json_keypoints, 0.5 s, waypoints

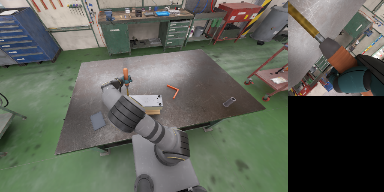R 531 118 1061, 19 -96 -19, 95 24 -23, 0, tips 29 55 86, 16 30 59, 5 29 58. Base. Camera 12 145 1543, 58 -12 -80, -20 -98 0
{"arm": {"points": [507.5, 233.5, 1084.2, 521.4, 115.7, 1063.7, 540.3, 120.4, 1059.2], "thumb": [29.1, 54.6, 86.0], "index": [16.4, 30.1, 59.2], "middle": [4.7, 29.5, 58.4]}, "base": [0.0, 0.0, 0.000]}

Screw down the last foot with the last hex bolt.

{"arm": {"points": [510.4, 232.4, 1084.8, 524.3, 114.6, 1063.9, 543.2, 119.4, 1059.4], "thumb": [27.0, 59.6, 82.0], "index": [17.8, 38.0, 46.3], "middle": [5.0, 39.4, 47.3]}, "base": [0.0, 0.2, 0.000]}
